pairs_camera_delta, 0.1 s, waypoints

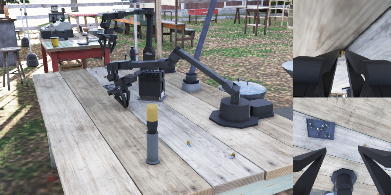R -240 -289 1893, -1 95 30, -69 -22 69, 66. L -99 37 1506, 34 93 14, 54 -32 78, 11. Camera 525, -2 -95 -31

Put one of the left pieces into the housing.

R: position x=+0 y=+0 z=+0 rotation rx=+0.1 ry=+0.3 rz=+0.0 | L: position x=-1 y=+1 z=+1 rotation rx=+0.1 ry=+0.4 rz=+0.1 grip=-4
